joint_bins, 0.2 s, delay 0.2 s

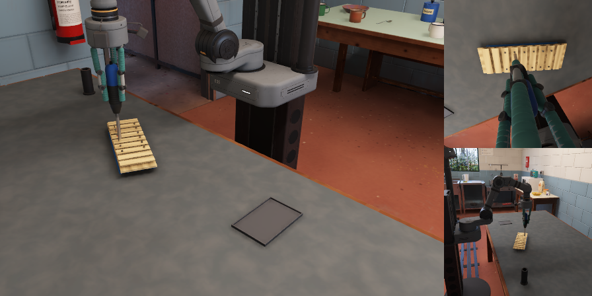R joints -11 19 15 96 -23 81 -48, 550 -20 192, 0 0 -100, 28 -96 0, 34. Torso joints 656. Base. Camera 1081 915 612, -62 -61 -49, -71 71 1

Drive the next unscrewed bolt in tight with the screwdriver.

131 130 130 129 129 125 129 40 128 128 128 128
